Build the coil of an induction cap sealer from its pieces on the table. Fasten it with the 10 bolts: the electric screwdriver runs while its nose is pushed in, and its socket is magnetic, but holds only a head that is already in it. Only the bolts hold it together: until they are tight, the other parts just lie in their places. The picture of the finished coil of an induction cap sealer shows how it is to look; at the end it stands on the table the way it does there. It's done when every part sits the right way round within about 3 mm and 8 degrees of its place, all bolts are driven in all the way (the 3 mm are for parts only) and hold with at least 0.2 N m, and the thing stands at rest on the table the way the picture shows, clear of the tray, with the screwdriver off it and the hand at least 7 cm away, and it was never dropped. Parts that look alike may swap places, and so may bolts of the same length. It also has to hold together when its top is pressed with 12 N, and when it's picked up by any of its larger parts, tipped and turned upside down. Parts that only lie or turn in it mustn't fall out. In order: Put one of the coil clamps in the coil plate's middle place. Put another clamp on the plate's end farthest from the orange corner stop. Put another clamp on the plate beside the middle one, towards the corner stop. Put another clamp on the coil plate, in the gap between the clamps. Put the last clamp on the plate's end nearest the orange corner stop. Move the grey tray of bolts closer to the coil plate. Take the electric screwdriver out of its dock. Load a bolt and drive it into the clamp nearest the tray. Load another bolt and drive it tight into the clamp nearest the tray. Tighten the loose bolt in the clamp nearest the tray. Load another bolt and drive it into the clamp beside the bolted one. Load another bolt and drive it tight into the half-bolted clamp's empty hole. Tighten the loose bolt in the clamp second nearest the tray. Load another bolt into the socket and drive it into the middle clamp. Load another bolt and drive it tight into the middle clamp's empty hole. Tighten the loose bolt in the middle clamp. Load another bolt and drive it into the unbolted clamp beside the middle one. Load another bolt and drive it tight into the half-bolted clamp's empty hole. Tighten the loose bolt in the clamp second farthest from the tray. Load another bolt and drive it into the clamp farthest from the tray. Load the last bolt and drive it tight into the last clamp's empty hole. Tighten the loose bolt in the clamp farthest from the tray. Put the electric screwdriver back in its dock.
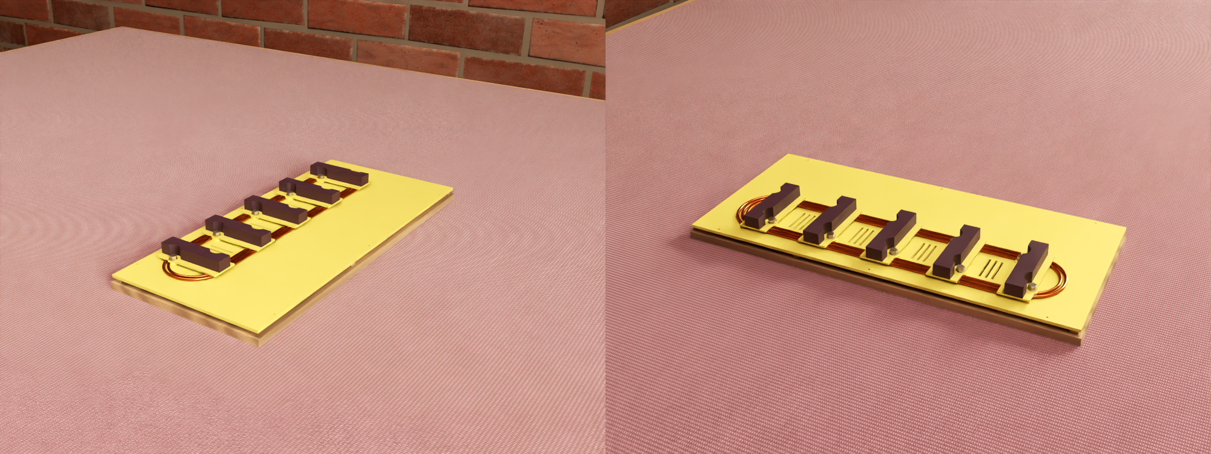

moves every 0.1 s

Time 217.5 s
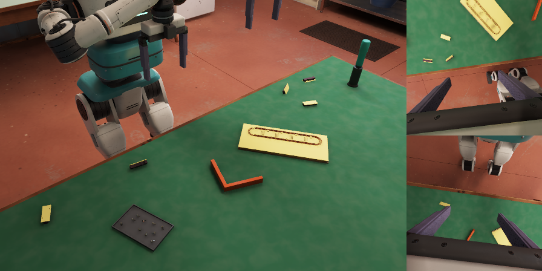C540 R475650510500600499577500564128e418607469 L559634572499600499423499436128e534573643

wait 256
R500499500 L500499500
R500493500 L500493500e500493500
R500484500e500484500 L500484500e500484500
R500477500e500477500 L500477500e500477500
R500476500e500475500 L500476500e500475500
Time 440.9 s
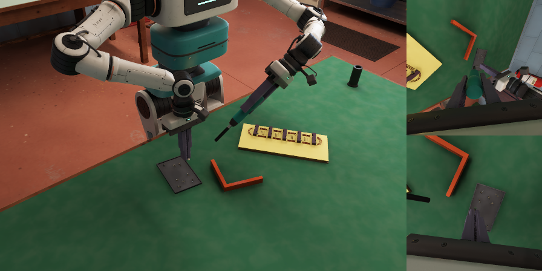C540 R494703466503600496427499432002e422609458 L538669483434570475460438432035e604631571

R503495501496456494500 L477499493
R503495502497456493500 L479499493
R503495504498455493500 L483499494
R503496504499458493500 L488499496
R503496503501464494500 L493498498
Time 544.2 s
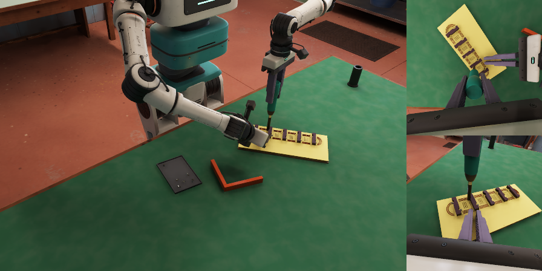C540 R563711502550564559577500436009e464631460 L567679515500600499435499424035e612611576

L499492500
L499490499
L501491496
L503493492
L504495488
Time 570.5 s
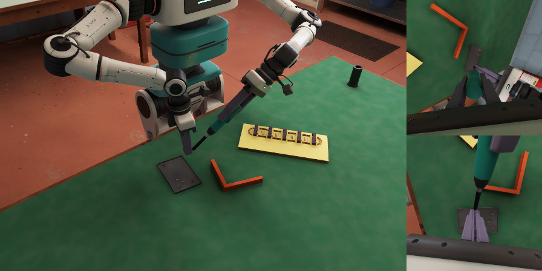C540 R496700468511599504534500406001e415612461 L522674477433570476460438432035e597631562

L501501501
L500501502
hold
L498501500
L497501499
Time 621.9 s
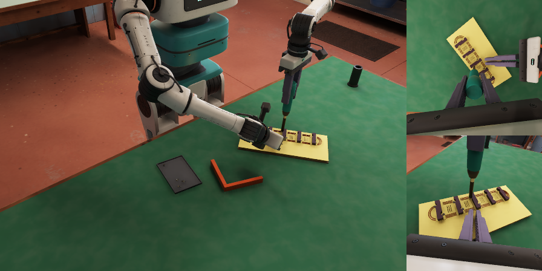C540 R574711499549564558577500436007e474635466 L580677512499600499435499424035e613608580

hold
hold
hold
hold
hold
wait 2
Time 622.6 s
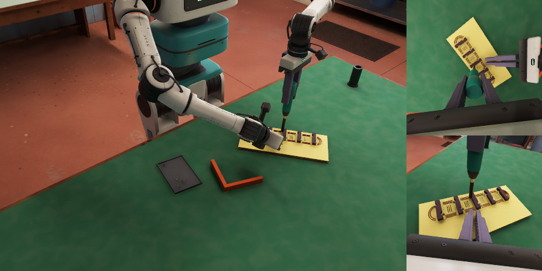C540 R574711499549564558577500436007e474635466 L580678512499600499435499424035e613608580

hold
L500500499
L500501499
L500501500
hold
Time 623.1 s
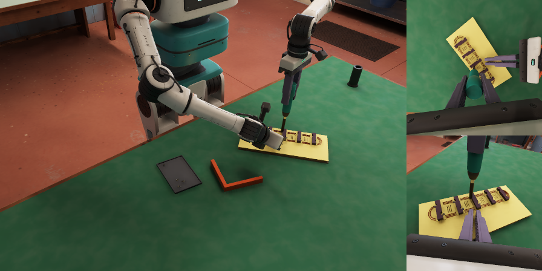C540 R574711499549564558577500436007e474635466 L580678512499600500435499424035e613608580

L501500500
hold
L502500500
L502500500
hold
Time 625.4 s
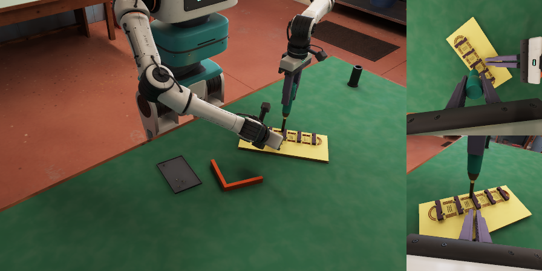C540 R574711499549564558577500436007e474635466 L580679512499600499435499424035e613608580

hold
L500504500
hold
hold
hold
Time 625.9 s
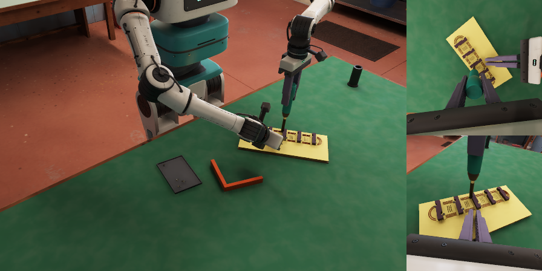C540 R574711499549564558577500436007e474635466 L580679512499600500436499424035e613609580

hold
L500504500
hold
L500504500
hold
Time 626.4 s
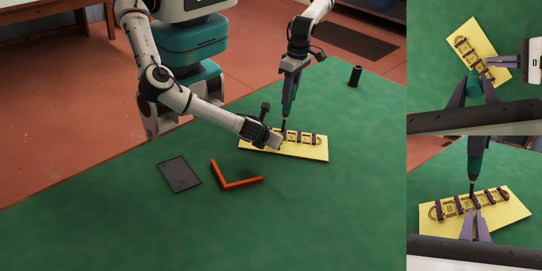C540 R574711499549564558577500436007e474635466 L580679512500600500436499424035e613609580

hold
L500504501
L500504500
hold
hold
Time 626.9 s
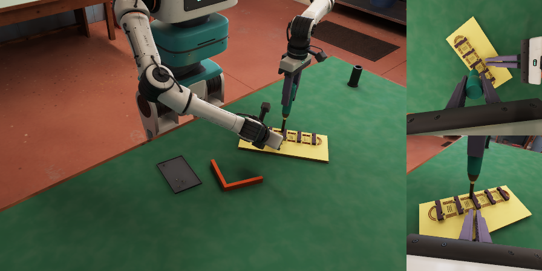C540 R574711499549564558577500436007e474635466 L580679512500600500436499424035e613609580

L500504500
hold
hold
hold
hold
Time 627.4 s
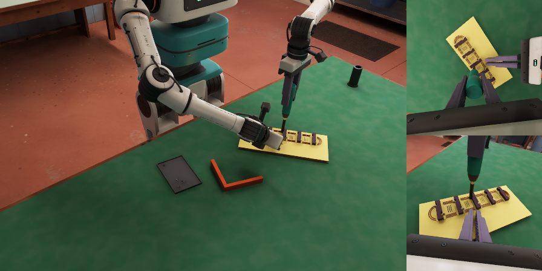C540 R574711499549564558577500436007e474635466 L580680512500600500436499424035e613609580

hold
hold
hold
hold
hold
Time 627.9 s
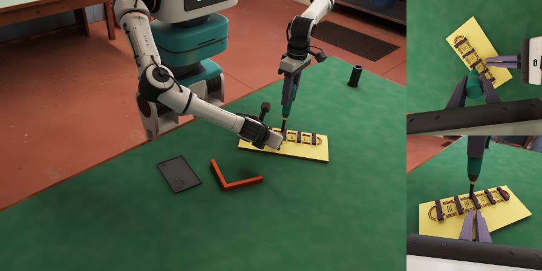C540 R574711499549564558577500436007e474635466 L580680512500600500436499424035e613609580

hold
hold
L500502500
L500500500
L500498500
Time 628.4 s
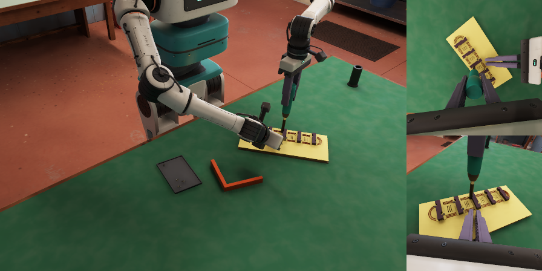C540 R574711499549564558577500436007e474635466 L580679512500600500436499424035e613609580

L500497500
L500495500
L500492500
L499490500
L499490499
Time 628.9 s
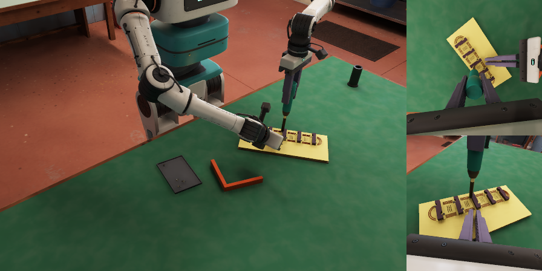C540 R574711499549564558577500436007e474635466 L580677512499600499436499424035e613608580

L501493496
L503494492
L504495488
L505496485
L505499485
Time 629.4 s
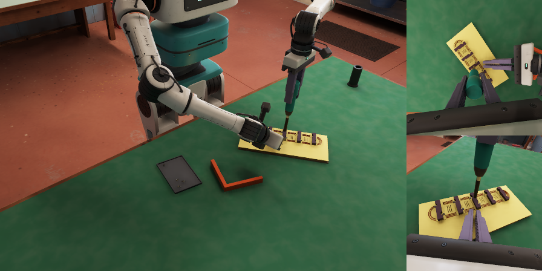C540 R574711499549564558577500436007e474635466 L582674507499600500435499424035e612606576

L504500488
L502501492
L501500496
hold
hold
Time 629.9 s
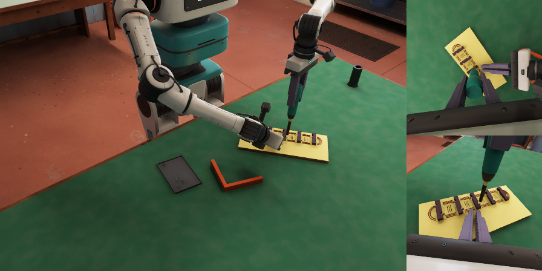C540 R574711499549564558577500436007e474635466 L583675503499600500435499424035e611606573

hold
hold
hold
hold
hold
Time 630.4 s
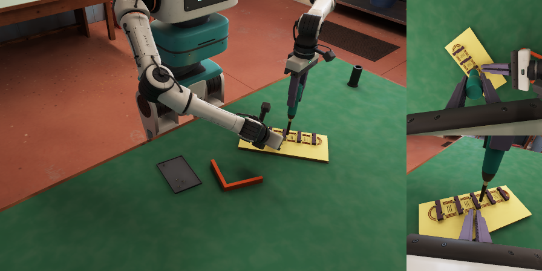C540 R574711499549564558577500436007e474635466 L583674503499600499435499424035e611606574

hold
hold
hold
hold
hold
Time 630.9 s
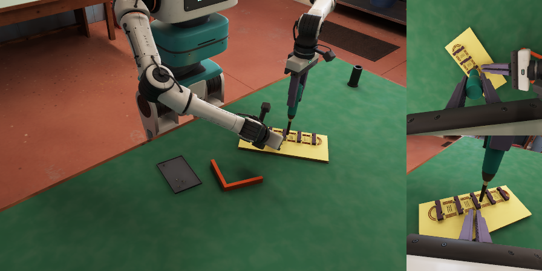C540 R574711499549564558577500436007e474635466 L583674503499600499435499424035e611606574

hold
hold
hold
hold
hold
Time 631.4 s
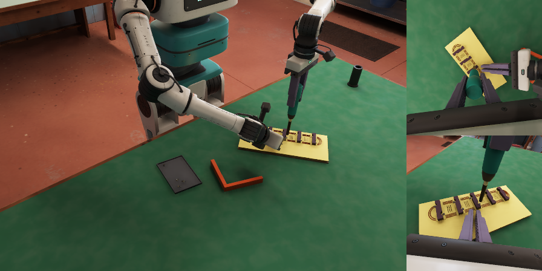C540 R574711499549564558577500436007e474635466 L583674503499600499435499424035e611606574

hold
hold
hold
L501502499
L501504499
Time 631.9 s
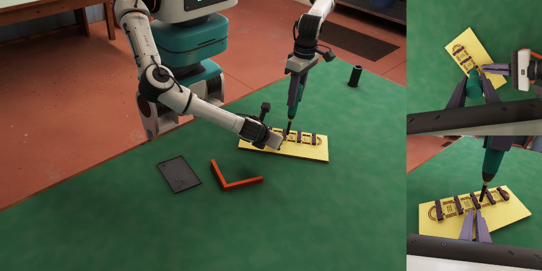C540 R574711499549564558577500436007e474635466 L583675503499600499435499424035e611607573

L501505500
L500505501
L499504501
L499502500
L500501500
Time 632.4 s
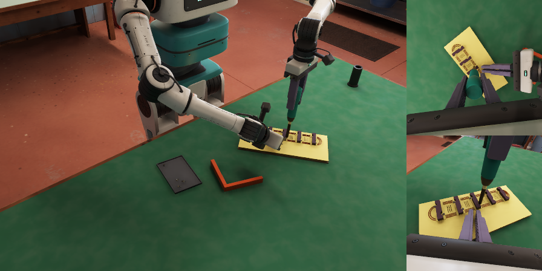C540 R574711499549564558577500436007e474635466 L583677503499600499435499424035e611608574

L500502500
hold
L500501499
hold
hold
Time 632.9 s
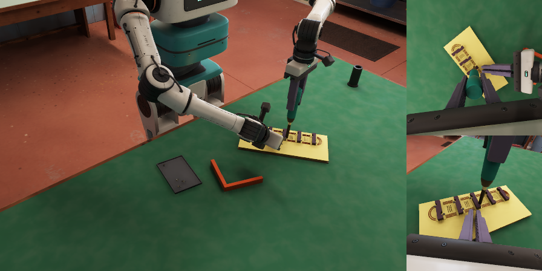C540 R574711499549564558577500436007e474635466 L583678503499600500436499424035e610608573

hold
hold
L500499500
hold
hold
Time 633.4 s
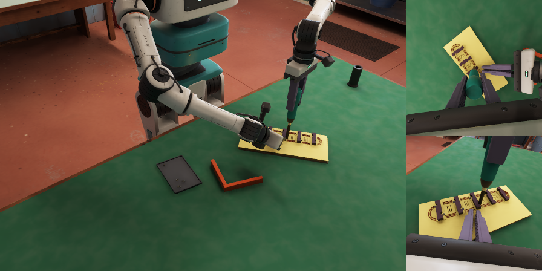C540 R574711499549564558577500436007e474635466 L583679503499600500435499424035e610608573

L500499500
L500499501
hold
L501500502
hold
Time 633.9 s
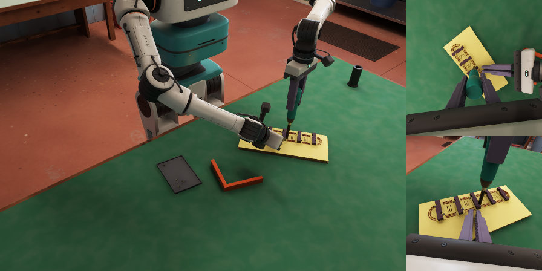C540 R574711499549564558577500436007e474635466 L583679503499600499435499424035e611608574

hold
L500500500
L500500499
L500501499
L500502499
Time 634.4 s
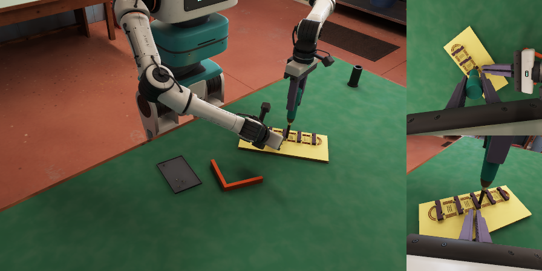C540 R574711499549564558577500436007e474635466 L583679503499600499435499424035e611608574

L500503499
L500505499
hold
L500504500
hold
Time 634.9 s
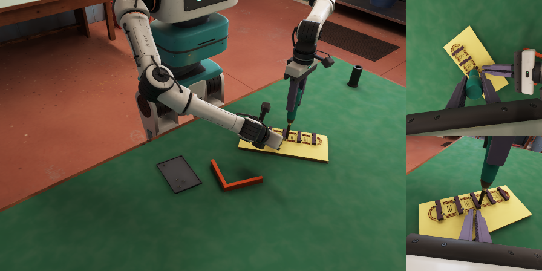C540 R574711499549564558577500436007e474635466 L583679503499600500436499424035e610609573

hold
L501504500
hold
L501504500
hold
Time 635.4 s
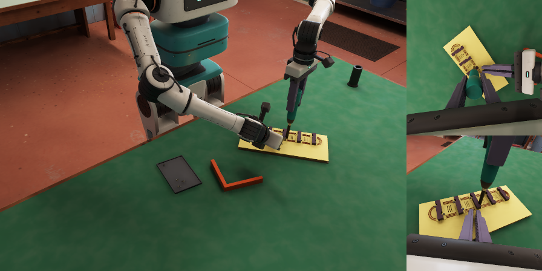C540 R574711499549564558577500436007e474635466 L583679503499600500436499424035e610609574

L500505500
hold
hold
hold
hold
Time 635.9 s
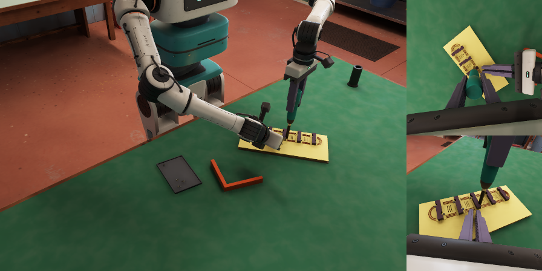C540 R574711499549564558577500436007e474635466 L583680503499600500436499424035e610609573

L500505500
hold
hold
hold
hold
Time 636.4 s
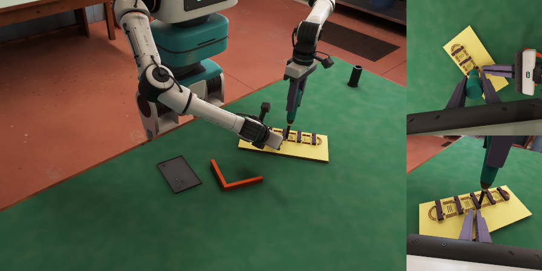C540 R574711499549564558577500436007e474635466 L583680503499600500436499424035e610609573

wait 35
L500504500
L500503500
L500501500
L501500500
L501498500
L500496500
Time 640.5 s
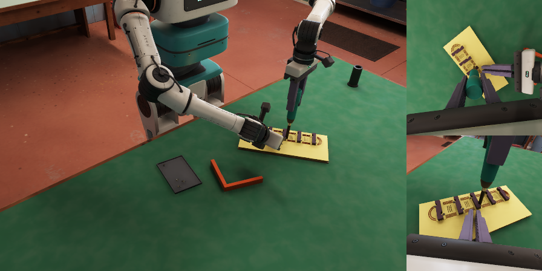C540 R574711499549564559577500436007e474635466 L583679503499600499436499424035e610609574

L500493500
L501489500
R498501500 L501484500
R498498499 L501483500
R496493496497500503500 L501481500
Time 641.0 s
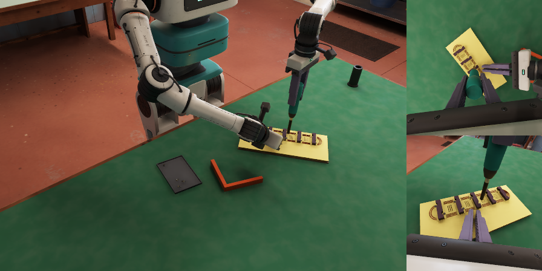C540 R574711498549565558577500436007e473635466 L583672503499600500435499424035e611606574

R493488492493500506500 L500481500
R487485487488501511500 L499485500
R480484483484502515497 L499490499
R472487480482505516500 L499494499
R465492479483509517500
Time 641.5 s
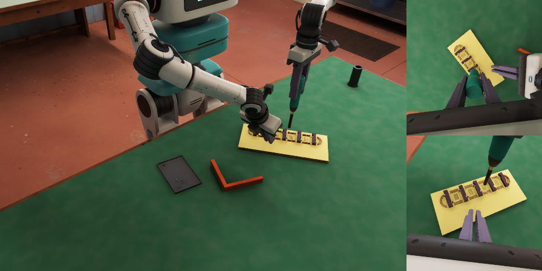C540 R563703490533588535573500431007e474612458 L583666503499600500435499424035e611603573

R458497481486514516505
R452501484488517515500e494462496
R449503488491518514500e485480495
R448503489492519514500e481493495
R448503488493519514497e480499495
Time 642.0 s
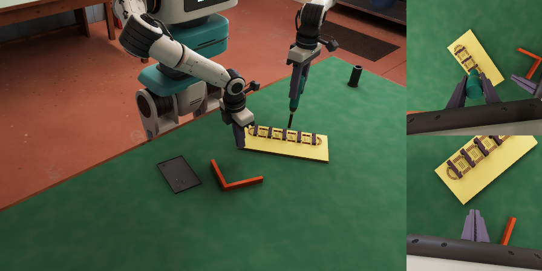C540 R536704482515599508547500411002e468596455 L583667503499600499435499424035e611603573

R449501488494519515500
R448500490495519516500e484502497 L495499498499500502500
R447501491496519516505 L488501495498500506500e500504500
R447500490497520516500e484502497 L478501490496500511500
R448499491498520516490e481508497 L468502485494500515500
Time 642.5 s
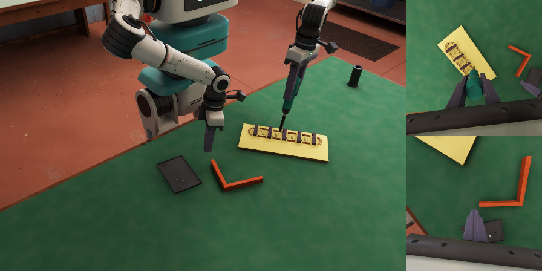C540 R508704475488599498511500401000e458595453 L576667500487599495436488424035e611604574

R446501492499519516500 L459505482493500519500
R445502492500518516500e477510499 L452503478493500522500
R448503493502517515500e474514500 L450502477492500524500
R451505494502516514500 L450501477491500524500e492528499
R458505494502512511500e481507501 L455499479492499522500
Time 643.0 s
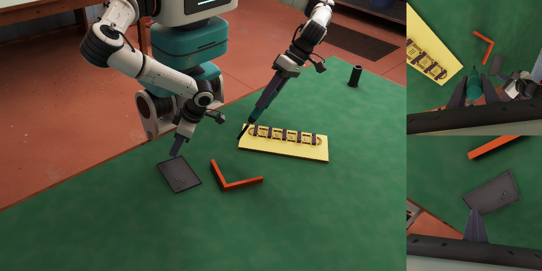C540 R483705472464593507481500402000e445600453 L553669489451586483447456428035e608619572

R467508495501508507500 L462499482493499519500e489521499
R476510497501505504500e483514503 L471502488495500514500
R488507496500502502500 L481498491496500509500
R493506498 L489501496498500505500
L497499498
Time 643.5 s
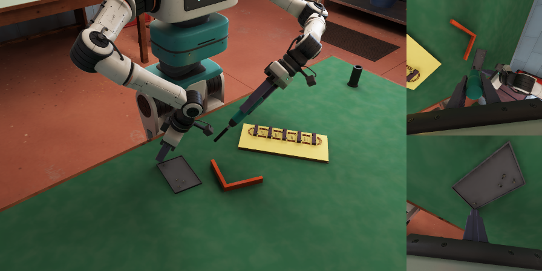C540 R471709469458590512473500404000e438605454 L539669482433570475460438432035e604627571

hold
hold
hold
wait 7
R500501501
R500503501
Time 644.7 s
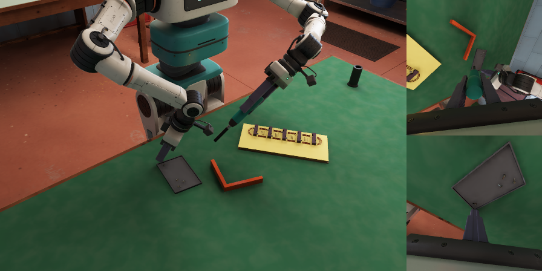C540 R472709470458590511473500404000e438605454 L539669482433570475460438432035e604627571

R500506501
R501508501
R501508501
R501507500
R502505499
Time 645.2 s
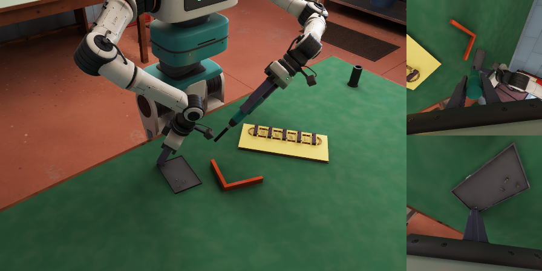C540 R472713470458590512473500404000e440607454 L539669482433570475460439432035e604627571

R504502499
R505501499
R505501499
R504500499
hold
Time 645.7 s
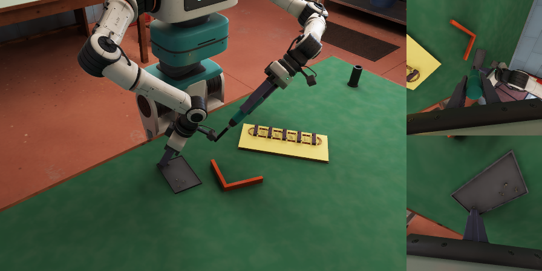C540 R474714469458590512473500404000e442608453 L539669482433570475460439432035e604627571

R501498500
R499495500500500499500
R497492500499500494514
R496490499496500487509
R497491500495500484500
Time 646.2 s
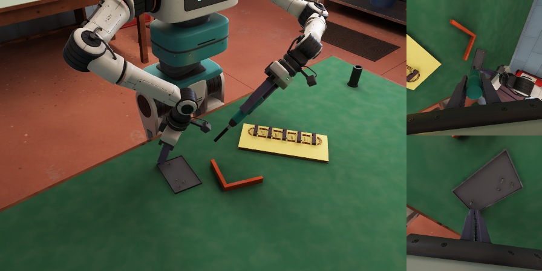C540 R473710469470595508473500404013e433605454 L539669482433570475460438432035e604627571

R499494500496500485500
R500497500497500490497
hold
hold
hold
